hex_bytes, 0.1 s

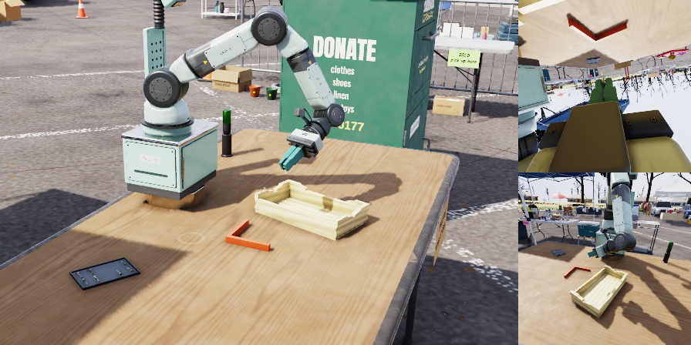R 87 579 1690, -60 50 -62, 72 0 -70, 6. Camera 770, 1 34 94, 100 -2 0

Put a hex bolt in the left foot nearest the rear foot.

8A47C770F72D77A79BFF6
